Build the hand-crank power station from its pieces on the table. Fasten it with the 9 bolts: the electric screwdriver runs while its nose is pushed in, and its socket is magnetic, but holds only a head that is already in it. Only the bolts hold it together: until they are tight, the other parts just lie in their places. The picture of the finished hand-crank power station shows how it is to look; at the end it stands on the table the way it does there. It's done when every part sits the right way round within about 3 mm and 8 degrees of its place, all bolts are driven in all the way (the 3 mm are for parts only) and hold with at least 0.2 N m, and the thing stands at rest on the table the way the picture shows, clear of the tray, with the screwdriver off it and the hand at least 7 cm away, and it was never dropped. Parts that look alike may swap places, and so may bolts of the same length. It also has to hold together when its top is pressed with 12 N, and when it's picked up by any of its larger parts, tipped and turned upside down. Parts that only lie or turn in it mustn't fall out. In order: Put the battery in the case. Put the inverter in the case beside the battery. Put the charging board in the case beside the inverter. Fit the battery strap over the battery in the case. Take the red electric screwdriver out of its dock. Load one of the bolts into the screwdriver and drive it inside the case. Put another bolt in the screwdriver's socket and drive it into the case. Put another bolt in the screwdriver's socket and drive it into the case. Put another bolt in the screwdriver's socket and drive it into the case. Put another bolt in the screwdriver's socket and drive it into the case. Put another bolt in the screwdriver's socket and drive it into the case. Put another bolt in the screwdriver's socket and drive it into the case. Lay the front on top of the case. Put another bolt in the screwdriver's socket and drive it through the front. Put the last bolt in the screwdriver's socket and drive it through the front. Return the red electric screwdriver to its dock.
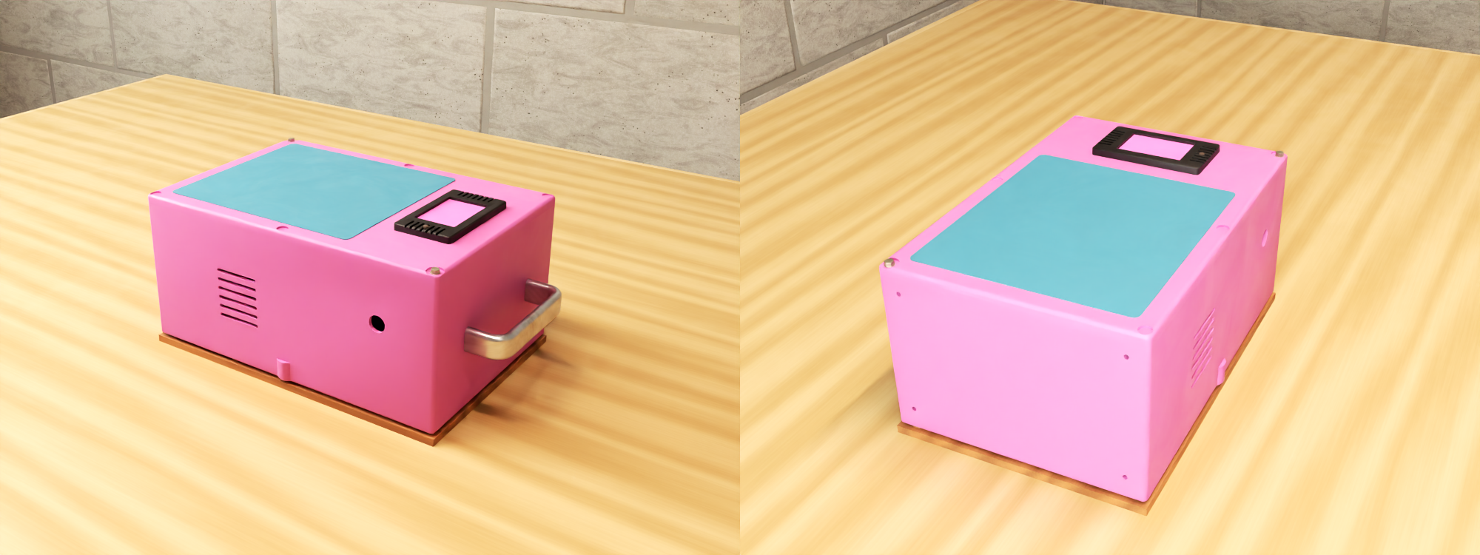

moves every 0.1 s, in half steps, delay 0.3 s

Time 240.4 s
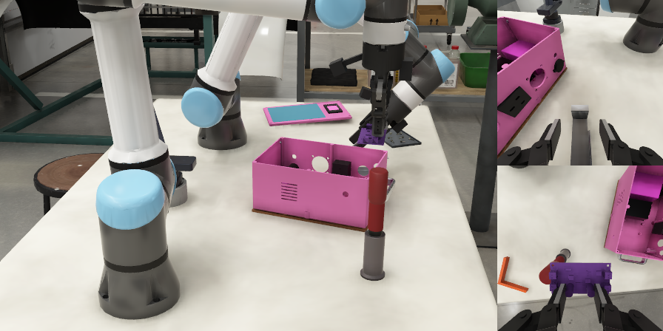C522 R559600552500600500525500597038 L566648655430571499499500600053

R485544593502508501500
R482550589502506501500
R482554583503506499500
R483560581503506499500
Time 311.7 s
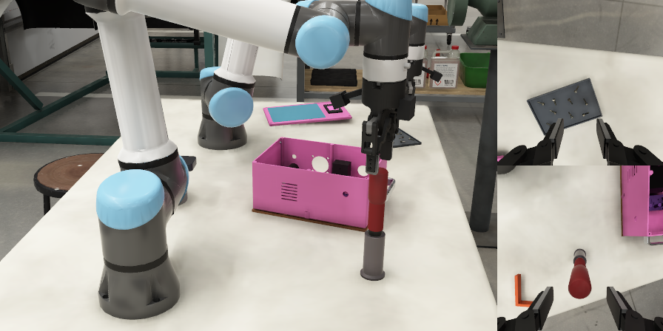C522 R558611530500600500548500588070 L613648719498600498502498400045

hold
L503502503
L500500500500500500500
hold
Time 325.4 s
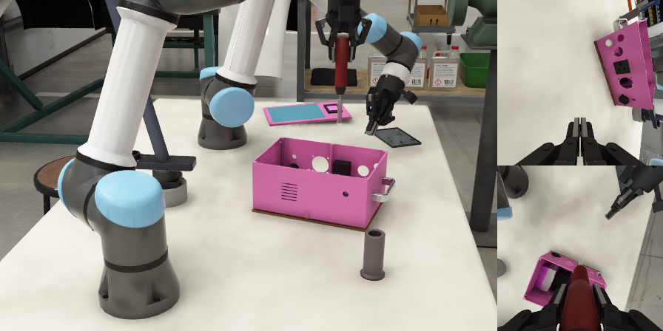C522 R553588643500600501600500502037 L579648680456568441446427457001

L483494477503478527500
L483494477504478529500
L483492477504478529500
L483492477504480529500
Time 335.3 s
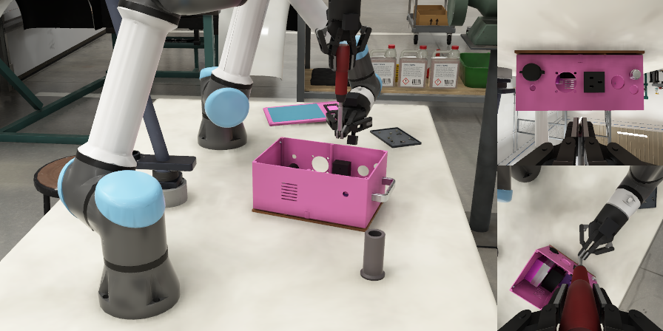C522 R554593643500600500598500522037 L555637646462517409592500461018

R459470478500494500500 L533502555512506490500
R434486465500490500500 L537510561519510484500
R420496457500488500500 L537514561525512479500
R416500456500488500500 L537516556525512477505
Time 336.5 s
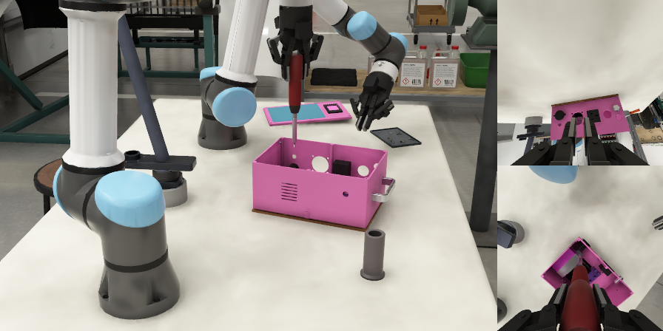C522 R524598627499600500593501537037 L576644680461565435580489441010

R502540501 L539516555528512476500
R500528500 L539516557528512476500
R500512500 L537516556527512478500
L539516557528514476500
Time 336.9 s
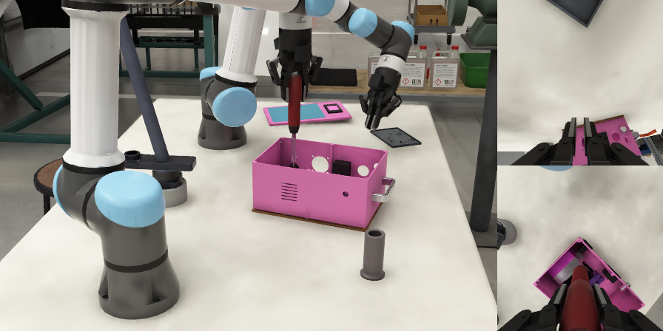C522 R524609627499600500593501537037 L584648692469582453572488431010

L539516557528514476500
L537516556526512476500
L537514556526512476500
L539514555528512476500
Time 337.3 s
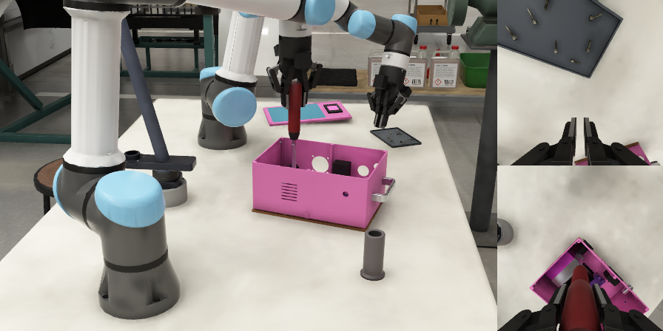C522 R524611627500600500593500537037 L592651705479594472563491423010

L538516553528512476500
L533520549525512479500
L522522534516508485500
L510522519510504491500
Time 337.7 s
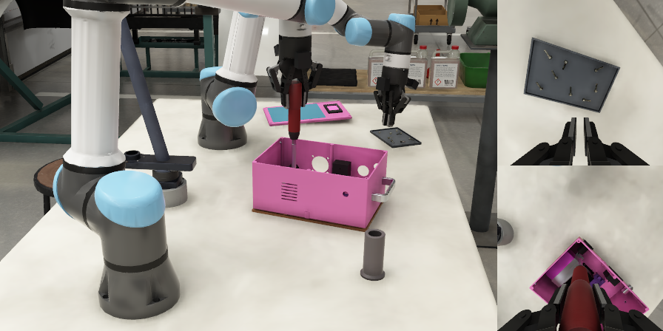C522 R524611627500600500593500537037 L600654717494600492555497416010

L504512506
L502504501
hold
hold
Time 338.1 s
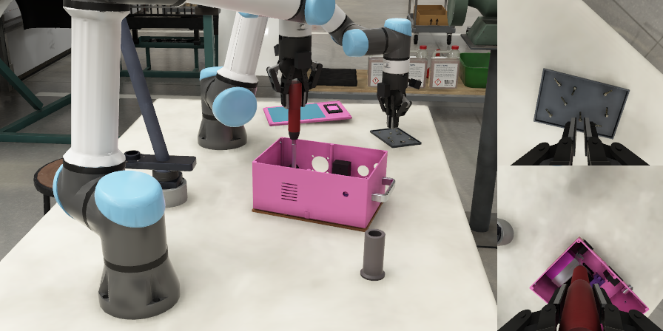C522 R524611627500600500593500537037 L604658722501600500551500414010

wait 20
R500504500 L500506500
R498512499 L500518500
R499520497 L502526501500498500500
R499522497 L502526501
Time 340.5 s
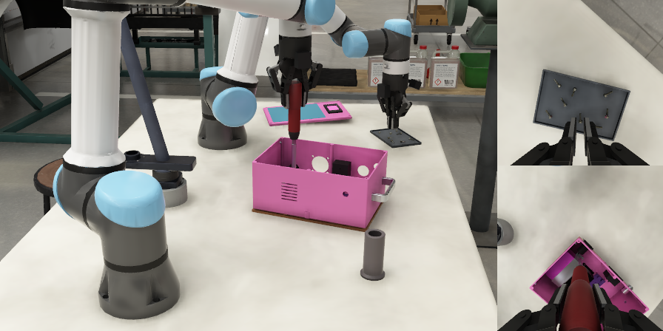C522 R524611627500600500593500537037 L604658722502600501551500414010

R499520497 L500522500
R500512500 L500516500
R501510498 L502510501
R501510498 L500508500
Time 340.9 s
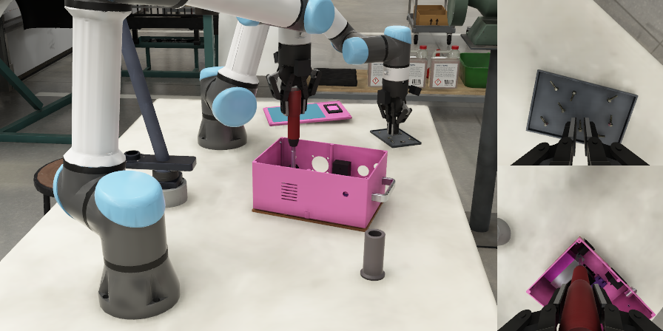C522 R524616627499600500593500537037 L604664722501600500552500415010

R500508500
R499504502 L500502500
R500502500 L500502500
R500504500
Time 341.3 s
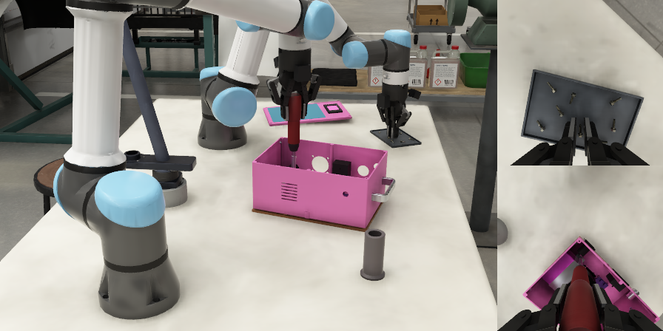C522 R524619627499600500593501537037 L604666722501600501552500415010

R500506500 L500502500500500500495
R500504500 L500502500500500500495
R500502500 L500502500500500500495
hold
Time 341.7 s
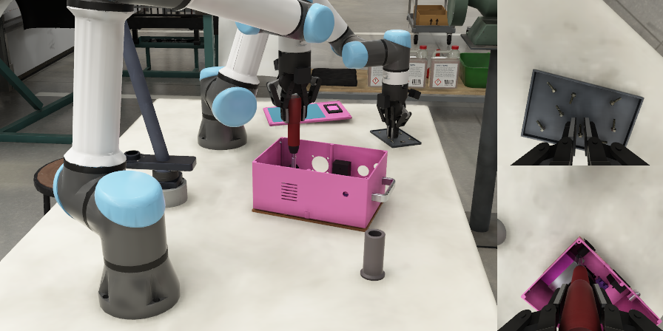C522 R524620627500600500593501537037 L604666722501600501552500415009

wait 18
R500500500
R501502498
hold
hold
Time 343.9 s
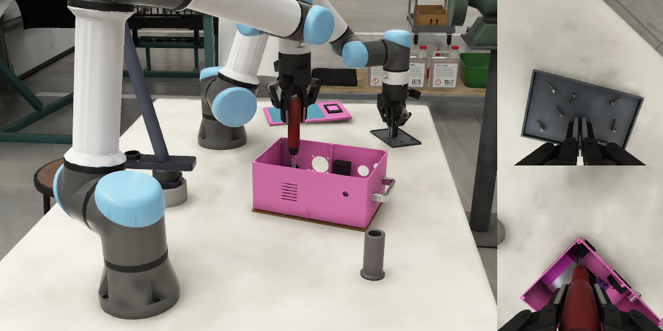C522 R524621627500600500593500537037 L604666722501600501552500415002

R500500500
R500502500
R500502500
hold
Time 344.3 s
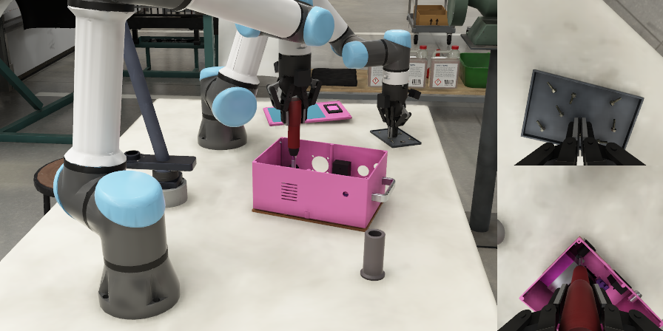C522 R524621626499600500593500537037 L604666722501600501552500415002

hold
hold
hold
hold
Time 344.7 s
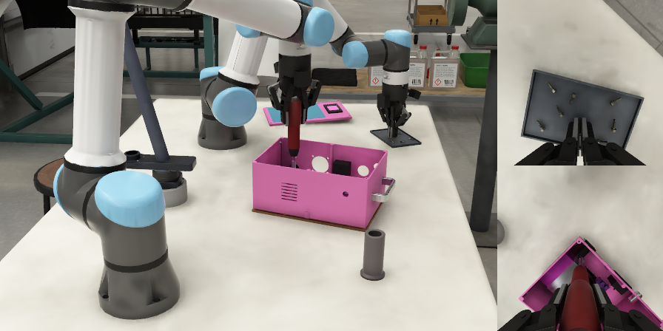C522 R524622626499600500593501537037 L604666722501600501552500415002

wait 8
R500498500
R500496500
hold
R500496504
hold
hold
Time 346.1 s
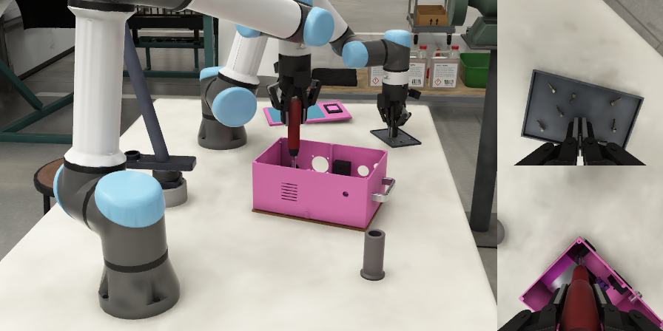C522 R524621626499600500593500537037 L604666722501600501552500415002

R500500500
R500502500
hold
R500502500
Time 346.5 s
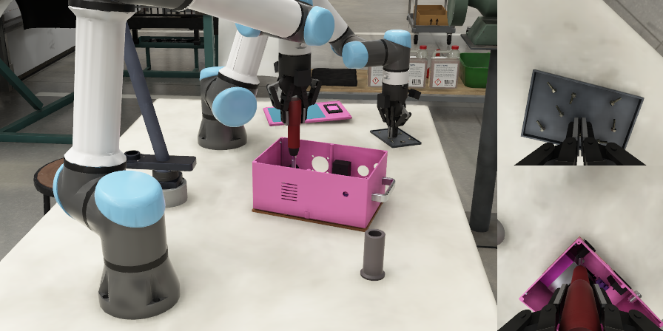C522 R524621627499600500593501537037 L604666722501600501552500415002

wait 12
R500500500
R500498500
R500496500
hold
R501496498
hold
R500500500
R500504500
hold
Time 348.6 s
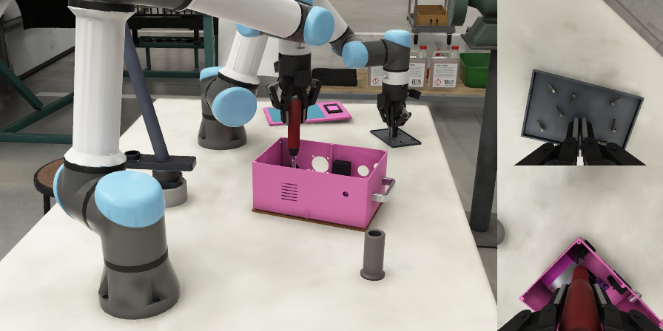C522 R524621627499600500593500537037 L604666722501600501552500415002

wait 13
R500500500
R500498500
R500496500
hold
R501496498
hold
R500500500
R500502500
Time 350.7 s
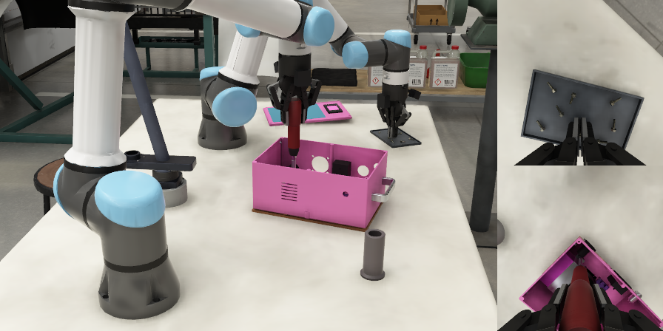C522 R524621627499600500593501537037 L604666722501600501552500415002

R500502500
hold
hold
hold
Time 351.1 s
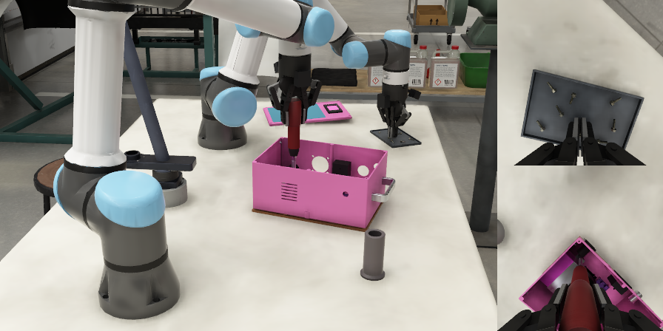C522 R524622626499600500593500537037 L604666722501600501552500415002

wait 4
R500502500
R500506500
R500512500
R500512500
hold
R500508500
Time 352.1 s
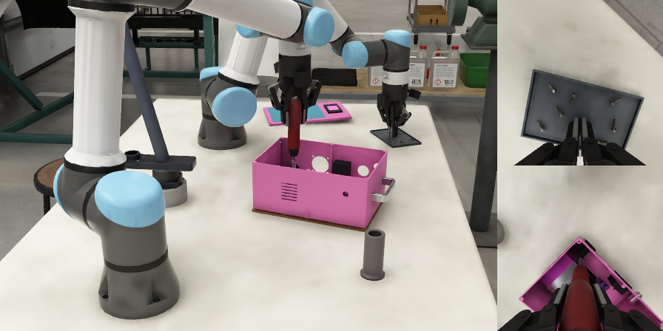C522 R524622626499600500593501537037 L604666722501600501552500415002

hold
hold
hold
hold
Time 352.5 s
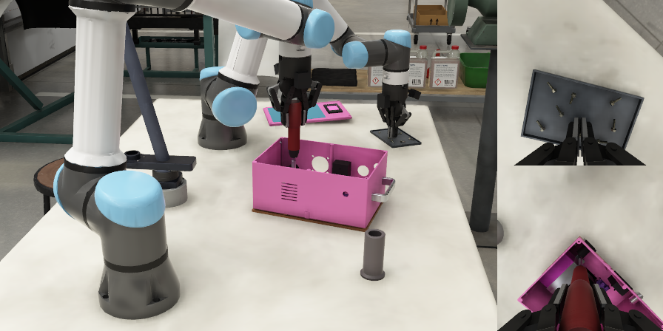C522 R524623627499600500593501537037 L604666722501600501552500415002

hold
R500508500
hold
hold
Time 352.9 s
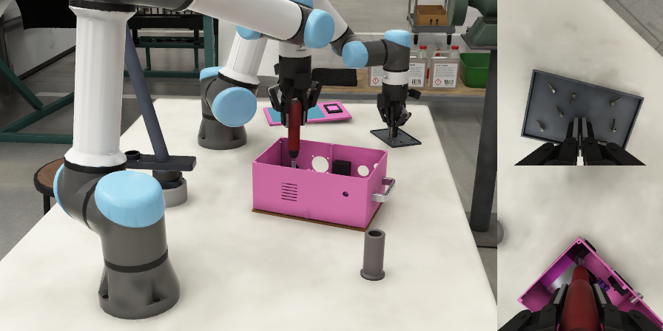C522 R524623627499600500593501537037 L604666722501600501552500415002

hold
hold
R500508500
hold
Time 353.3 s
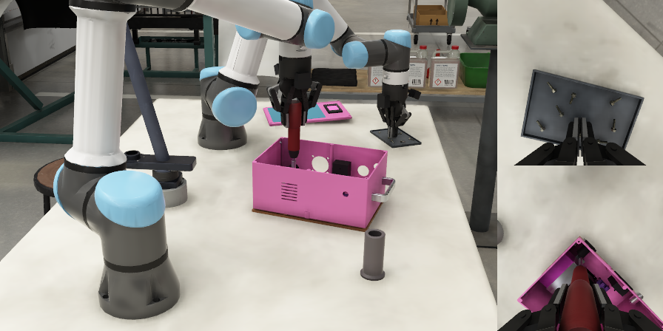C522 R524623627499600500593501537037 L604666722501600501552500415002

hold
R500508500
hold
hold
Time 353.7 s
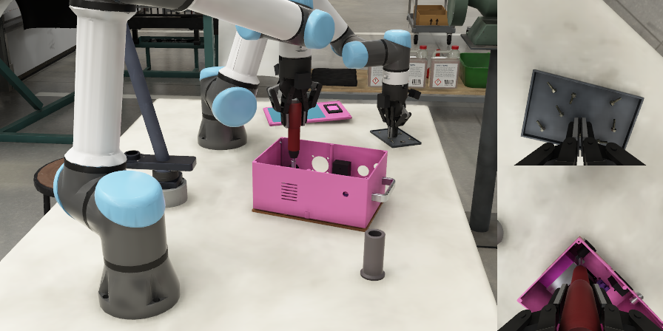C522 R524623627499600500593501537037 L604666722501600501552500415002

R498508499
hold
R500508500
hold
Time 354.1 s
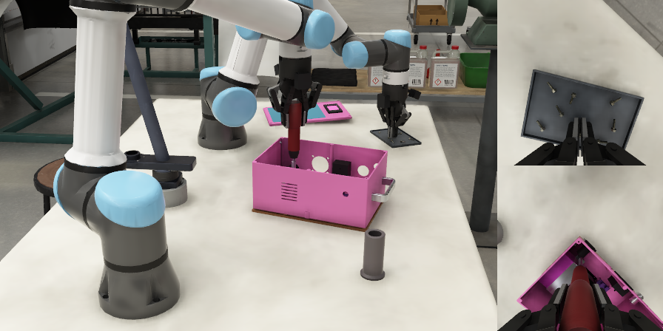C522 R524623627499600500593501537037 L604666722501600501552500415002

hold
hold
R500508500
hold
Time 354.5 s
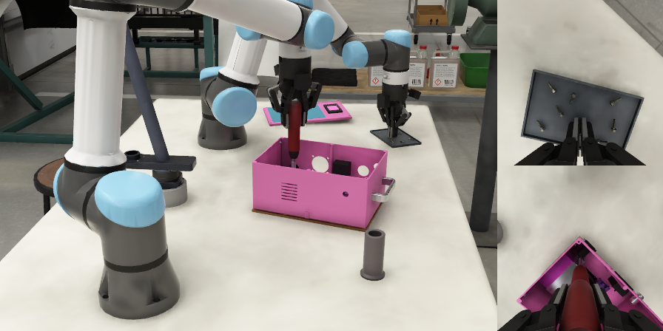C522 R524623627499600500593501537037 L604666722501600501552500415002

hold
R500508500
hold
hold
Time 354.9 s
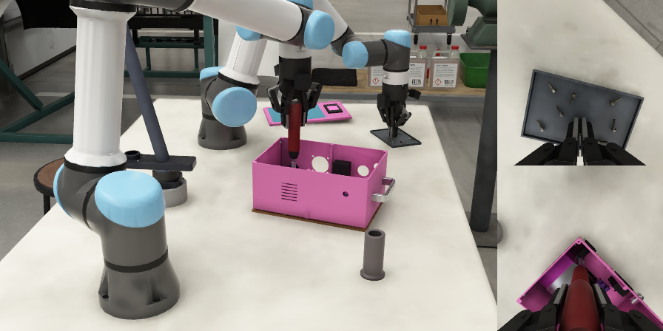C522 R524623627499600500593501537037 L604666722501600501552500415002

R501508498
hold
R500508500501500498500
hold
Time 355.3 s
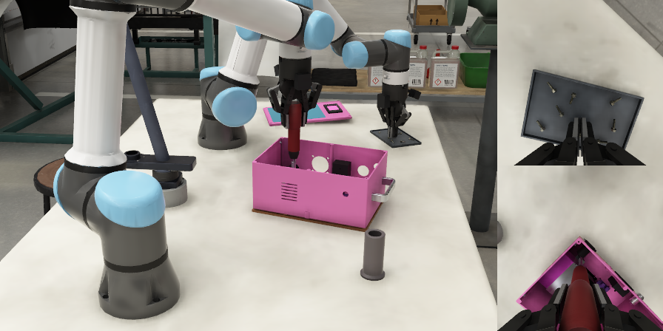C522 R524623627499600500593501537037 L604666722501600501552500415002

R500508500
hold
R500508500
hold
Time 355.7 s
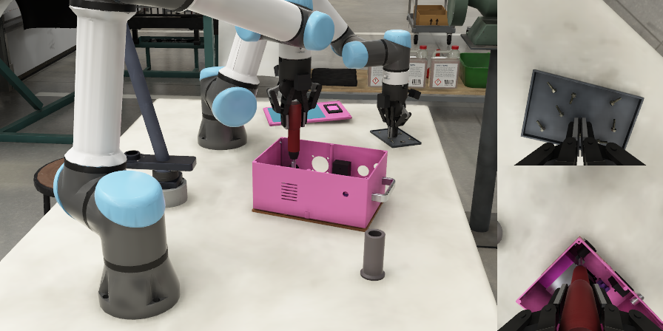C522 R524624627499600500593501537037 L604666722501600501552500415002

hold
hold
hold
hold
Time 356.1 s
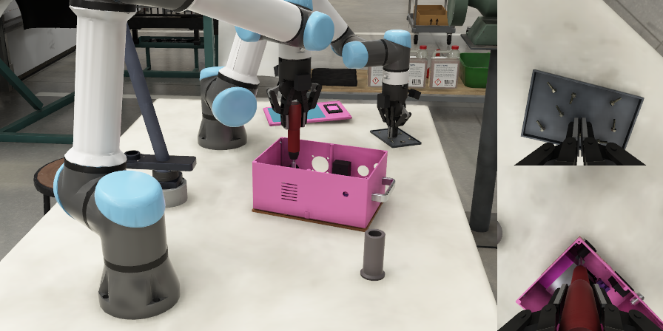C522 R524624626499600500593500537037 L604666722501600501552500415002

hold
hold
hold
hold
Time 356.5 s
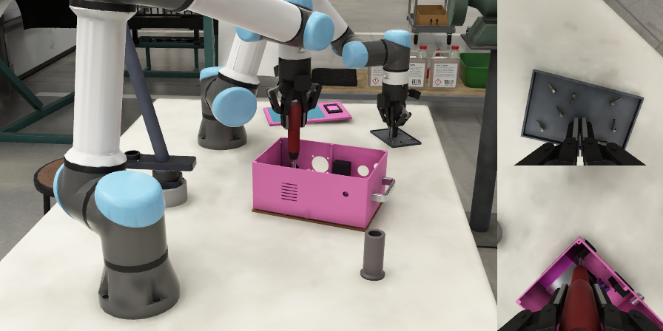C522 R524624626499600500593500537037 L604666722501600501552500415002

hold
hold
hold
R500502500 L498496499
